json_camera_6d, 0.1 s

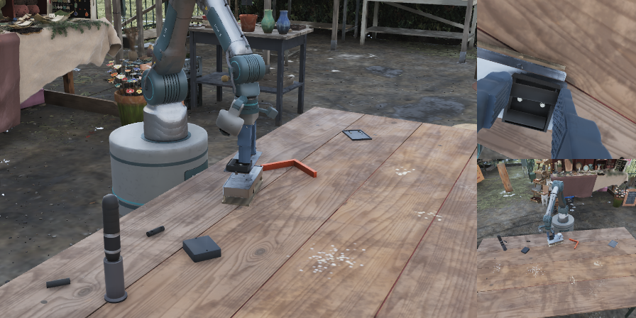R 18 -3 1643, -1 94 33, -25 32 -91, 47. Base. Camera 703, 1 -94 -34
{"arm": {"position": [0.018, -0.003, 1.643], "rotation": [0.969, 0.095, -0.230, -0.248, 0.320, -0.914], "gripper": 0.047}, "base": [0.000, 0.000, 0.000]}

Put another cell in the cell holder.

{"arm": {"position": [0.018, -0.002, 1.645], "rotation": [0.969, 0.087, -0.232, -0.248, 0.329, -0.911], "gripper": 0.039}, "base": [0.000, 0.000, 0.000]}
